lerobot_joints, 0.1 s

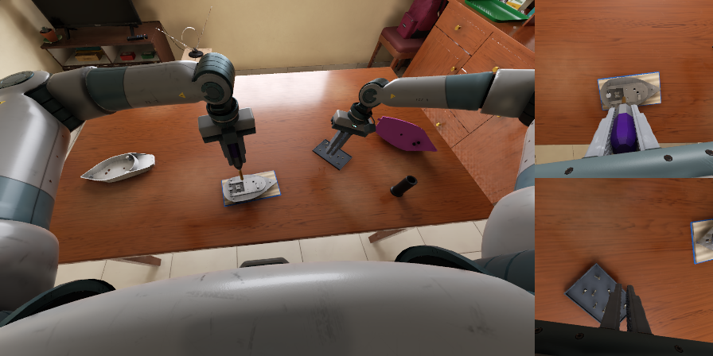R joints 88 53 -114 97 -81 58 -129, 579 -308 71, -5 24 -97, 21 95 23, 10. L joints 82 26 -85 121 -96 95 -76, 476 54 205, 0 -2 -100, 15 -99 2, 29. Torso joints 735. Base. Camera 123 -7 684, 50 -5 -86, -9 -100 0
{"right_j1.pos": 88.4, "right_j2.pos": 53.0, "right_j3.pos": -114.1, "right_j4.pos": 97.2, "right_j5.pos": -80.6, "right_j6.pos": 57.5, "right_j7.pos": -129.4, "right_grip.pos": 7, "left_j1.pos": 81.8, "left_j2.pos": 25.7, "left_j3.pos": -84.6, "left_j4.pos": 121.3, "left_j5.pos": -95.9, "left_j6.pos": 94.6, "left_j7.pos": -76.5, "left_grip.pos": 23, "t1.pos": 735.2, "forward.pos": 0.0, "left.pos": 0.0, "turn_left.pos": 0.0}

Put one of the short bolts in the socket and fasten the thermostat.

{"right_j1.pos": 89.1, "right_j2.pos": 47.0, "right_j3.pos": -118.2, "right_j4.pos": 94.5, "right_j5.pos": -91.5, "right_j6.pos": 60.3, "right_j7.pos": -132.4, "right_grip.pos": 8, "left_j1.pos": 79.2, "left_j2.pos": 27.3, "left_j3.pos": -86.7, "left_j4.pos": 121.7, "left_j5.pos": -99.6, "left_j6.pos": 93.2, "left_j7.pos": -78.8, "left_grip.pos": 15, "t1.pos": 739.7, "forward.pos": 0.0, "left.pos": 0.1, "turn_left.pos": 0.0}
